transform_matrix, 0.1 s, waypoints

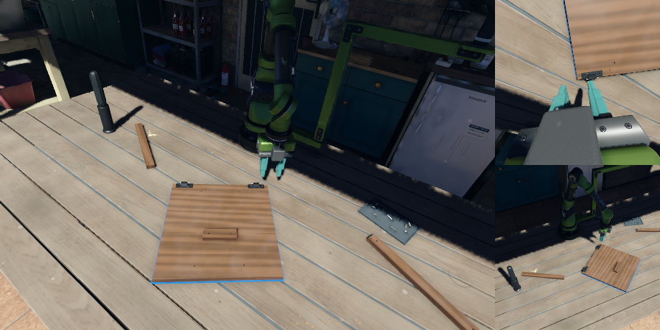R 223 169 85, -6 -5 -100, 66 -76 0, 37. Camera 792 431 593, -67 -40 -62, -57 82 8
matrix: 0.753 0.655 -0.056 0.223 0.653 -0.756 -0.047 0.169 -0.073 -0.001 -0.997 0.085; gripper: 0.037

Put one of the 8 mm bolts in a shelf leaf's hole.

matrix: 0.734 0.674 -0.086 0.207 0.669 -0.739 -0.078 0.188 -0.116 0.000 -0.993 0.090; gripper: 0.031
